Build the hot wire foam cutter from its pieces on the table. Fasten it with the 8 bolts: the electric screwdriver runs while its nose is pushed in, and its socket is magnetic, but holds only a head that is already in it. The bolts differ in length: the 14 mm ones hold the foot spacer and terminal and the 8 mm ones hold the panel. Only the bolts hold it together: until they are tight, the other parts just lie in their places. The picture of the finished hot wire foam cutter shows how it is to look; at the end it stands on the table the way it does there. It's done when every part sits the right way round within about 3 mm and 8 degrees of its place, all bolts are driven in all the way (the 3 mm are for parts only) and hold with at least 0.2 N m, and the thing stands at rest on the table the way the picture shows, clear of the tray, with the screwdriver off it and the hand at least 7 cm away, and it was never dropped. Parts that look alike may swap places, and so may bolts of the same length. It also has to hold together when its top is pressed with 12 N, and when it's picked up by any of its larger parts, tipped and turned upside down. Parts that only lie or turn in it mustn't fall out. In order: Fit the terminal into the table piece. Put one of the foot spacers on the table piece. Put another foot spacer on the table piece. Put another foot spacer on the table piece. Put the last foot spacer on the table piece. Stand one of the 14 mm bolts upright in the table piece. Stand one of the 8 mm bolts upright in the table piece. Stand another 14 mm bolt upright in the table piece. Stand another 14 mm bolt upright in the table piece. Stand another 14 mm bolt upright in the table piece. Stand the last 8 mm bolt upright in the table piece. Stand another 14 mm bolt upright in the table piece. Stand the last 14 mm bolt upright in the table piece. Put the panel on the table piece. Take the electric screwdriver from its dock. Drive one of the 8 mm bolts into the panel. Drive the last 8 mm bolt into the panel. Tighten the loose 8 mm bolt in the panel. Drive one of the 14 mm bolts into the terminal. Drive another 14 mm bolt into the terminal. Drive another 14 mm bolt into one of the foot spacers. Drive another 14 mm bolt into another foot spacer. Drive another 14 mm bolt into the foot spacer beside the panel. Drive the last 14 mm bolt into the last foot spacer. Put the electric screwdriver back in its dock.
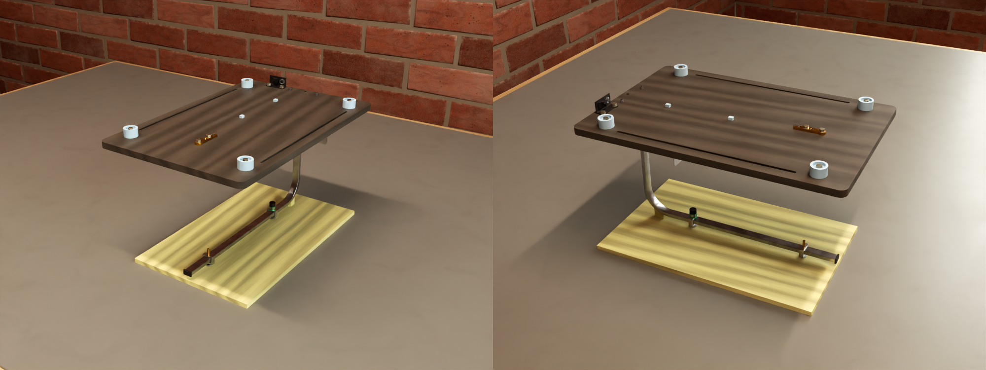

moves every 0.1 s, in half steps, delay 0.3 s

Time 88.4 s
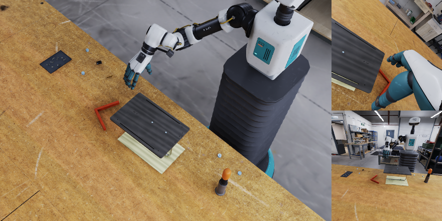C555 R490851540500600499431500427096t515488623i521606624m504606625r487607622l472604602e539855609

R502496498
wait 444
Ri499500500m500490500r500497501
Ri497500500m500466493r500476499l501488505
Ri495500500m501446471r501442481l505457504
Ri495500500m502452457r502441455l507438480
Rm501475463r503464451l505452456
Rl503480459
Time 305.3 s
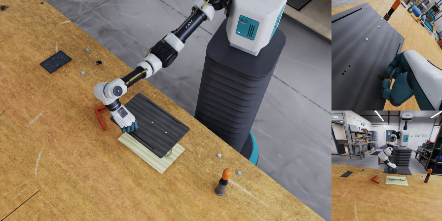C555 R477884497502600498580497439004t517533606i518561608m507544574r490540566l478539559e516829559

R502498502
R502500502
hold
R504498502
hold
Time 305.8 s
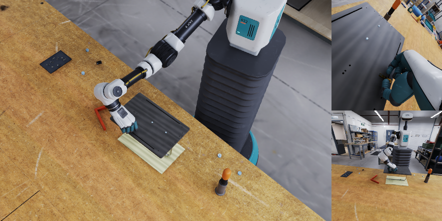C555 R477885497502600498580497439004t517533606i518561608m507544574r490540566l478539559e516828559

R504500504t500499501
hold
R504496502i500500501
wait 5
Rt500504500i500495500
hold
Rt500504500i500495500
Ri500495500
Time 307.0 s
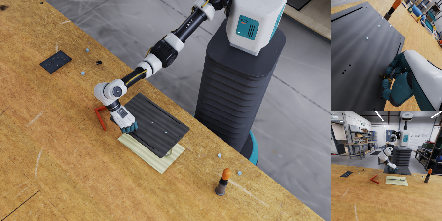C555 R477885496502600498580497439004t517533606i518561608m507544574r490540566l478539559e516828559

Ri500495500
Rt500502500
Rt500500499i500499499
R502498504t501502497i501497497m500500498r500500497l501500498
Rt501503497i501496497m500500497
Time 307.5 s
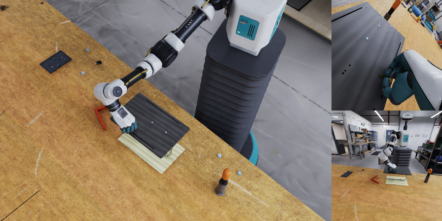C555 R477885496502600498580497439000t517537607i519554608m507544574r490540566l478539559e516828559

Rt501504498i501495498m500500497r500500497l501501497
Rm500500497r500500497
Rm500500497r500500497l500500498
Rm500500497r500500497l500500498
Rm500500497r500500497l500500498
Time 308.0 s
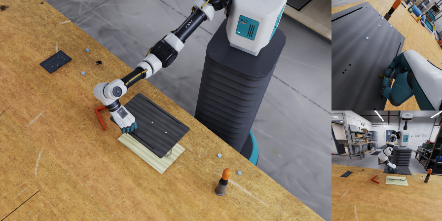C555 R477885497502600498580497439000t518536606i519553608m507544571r490540563l479540557e516828559

Rm500500497l500501498
Rm500500497r500501497l500501498
Rm500500497l500501498
Rm500501498l500501498
Rm500501498r499501499
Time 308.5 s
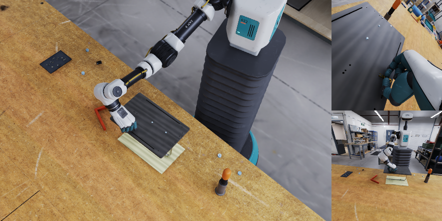C555 R477885497502600498580497439000t518536606i519553608m507544566r490540559l479540553e516828559

hold
Rr500502499
R504496502i500497498
R504494502t500503499m500500501r500501500
R504490502m500500502r500500501l500500501
R504486502r500499502
R504484502i500498499m500500502l501499502
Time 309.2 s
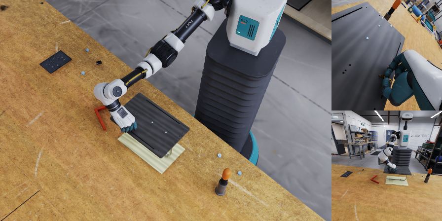C555 R477885497502600498580497439000t518536606i519553608m507545562r490543556l478542551e516828559

R504486502m500499502r500499502
R502482502500502502500m500499502
R505472506506510503500m500500502l500500501
R507464509513518507500r500500501
R509462513517526510500l500500501
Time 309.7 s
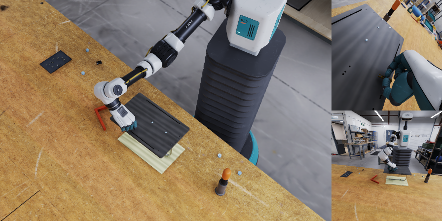C555 R477883497502600498580497439000t517536606i519553608m507544565r490542558l479541553e516829560

R510464515517530512500
R510470515517532512500m500500501
R510474515515532512500
R510476515513534513500
R508478515511534513500
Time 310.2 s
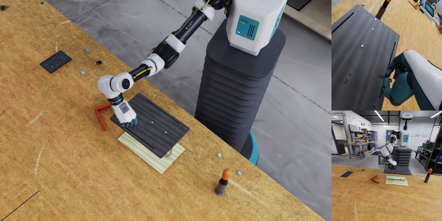C555 R478876499496600508568509428000t517536606i519553608m507544567r490541560l478541554e518836564

R508482515509536511500
R508484517509536511500
R508486519507536511500r500500501
R506488517503536512500
R506492517501536512500
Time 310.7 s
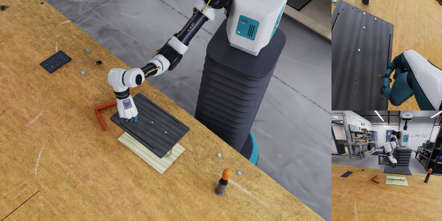C555 R479871503490597521543523413000t517536606i519553608m507544568r490541560l478541554e523842567

R506494517499536512500
R508494517497536512500
R508496517495536513500
R508500517493536511500
R508502519493536511500
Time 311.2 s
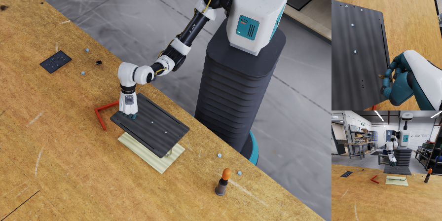C555 R480869508489596527511528405000t517536606i519553608m507544568r490541561l479541554e527848571

R506504519491536509500
R506508517489534509500
R504510518487534509500t501502499
R506512519485534510500
R506514519483534510500
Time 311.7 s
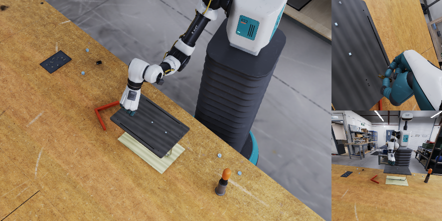C555 R481869513489596525478522405000t517536606i519553608m507544568r490541561l479541554e534855577

R508516517483532508500
R506518517485528508500t500503498
R506518515486524505500
R505518512488518505500t500503499
R505514508492512503500
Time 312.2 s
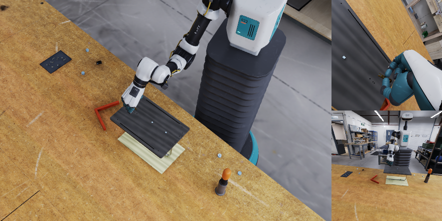C555 R482874517488598515450507414000t518536606i519553608m507544568r490541561l479541554e541861586

R504514504494508503500
R504512502
hold
hold
hold
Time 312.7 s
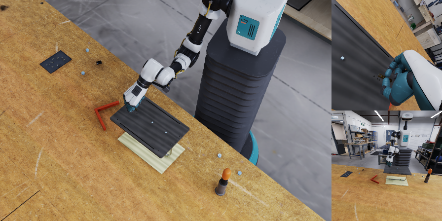C555 R483878519486599508437498422000t518536607i519553608m507544568r490541561l479541554e547864592

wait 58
R502498500500502500500
R506500495
R509500491500502500500
R511502489500502500500
R509504491
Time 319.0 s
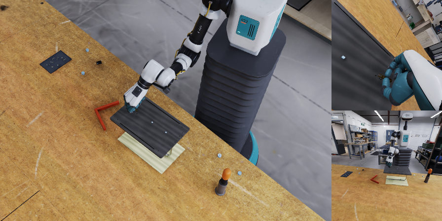C555 R483880519486599508436497423000t518536607i519553608m507544568r490541561l479541554e547865592

R506508495
R504508500
R502508502
R502506500
hold
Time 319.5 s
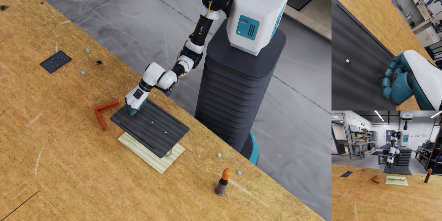C555 R484881517487599508436497424000t518536607i519553608m507544568r490541561l479541554e550865590

hold
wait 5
R502498502
hold
R502500500
hold
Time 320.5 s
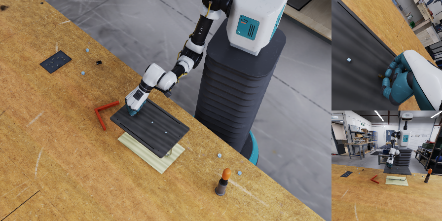C555 R484883517487599508436497424000t518536607i519553608m507544568r490541561l479541554e550865591

hold
R504498500
R504500500
hold
R502496500
hold
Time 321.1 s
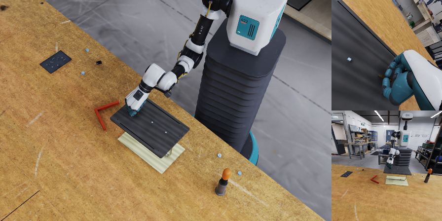C555 R484883517486599508436497424000t517536607i519553608m507544568r490541561l479541554e551865591

hold
hold
hold
hold
hold
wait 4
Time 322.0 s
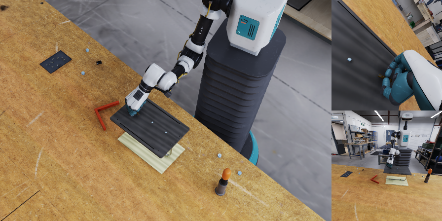C555 R484883517486599508436497424000t517536607i519553608m507544568r490541561l479541554e551865591

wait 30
Ri500498499
hold
hold
Rt501503498
hold
hold
hold
hold
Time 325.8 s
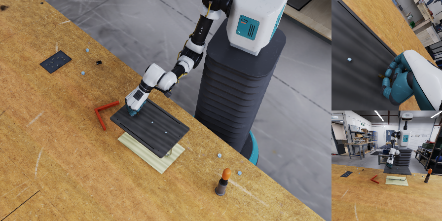C555 R484883517486599508436497424000t518536606i519553608m507544568r490541561l479541554e551865591

hold
hold
hold
Rt500502499
hold
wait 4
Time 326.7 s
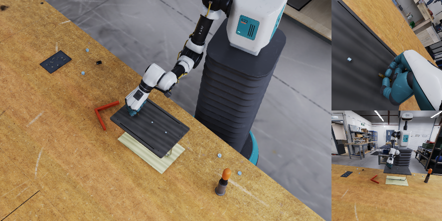C555 R484883517486599508436497424000t518537606i519554608m507544568r490541561l479541554e551865591

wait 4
R504498502
hold
R504498500502502500500i501497499
R502498496
hold
R502498500
R504498504
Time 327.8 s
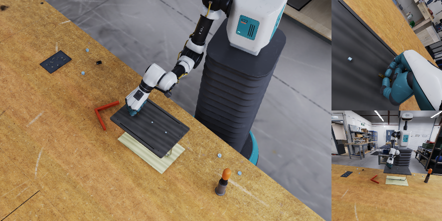C555 R485883517487599509435498424000t518536606i519553608m507544568r490541561l479541554e551865591

R506498503
R506498503
hold
R502500500
R502500498
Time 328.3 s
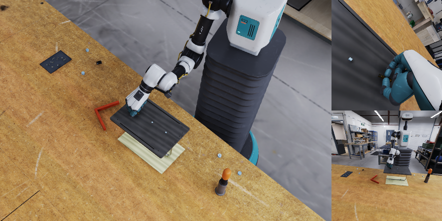C555 R485884517487599509435498424000t518536606i520553608m507544568r490541561l479541554e551865590

R502498496
hold
hold
hold
R504498500
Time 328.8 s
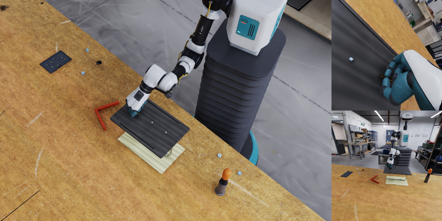C555 R485884517487599509435498424000t517536606i520553608m507544568r490541561l479541554e552865590

R504498502
R506498501
Rt501503499
R504498498
R502498498
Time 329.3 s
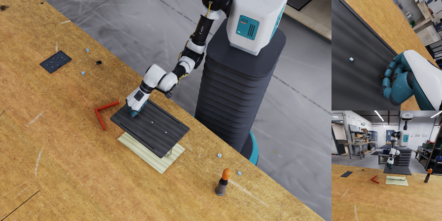C555 R485884517487599509435498424000t517536606i520553608m507544568r490541561l479541554e552865590

R500498496
hold
hold
R502498498i500497498
R504498500
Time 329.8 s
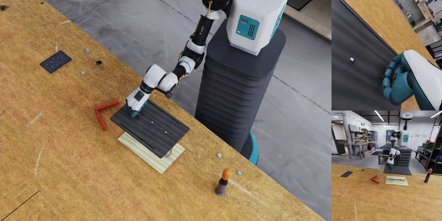C555 R485884517487599509435498424000t518537606i520553608m507544568r490541561l479541554e552865590

hold
hold
hold
hold
hold
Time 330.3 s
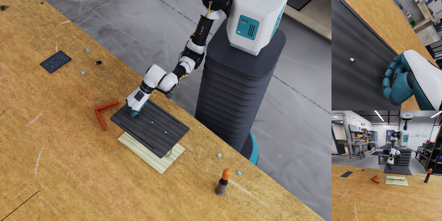C555 R485884517487599509435498424000t517536606i519553608m507544568r490541561l479541554e552865590

Rt501502499
hold
hold
hold
hold
hold
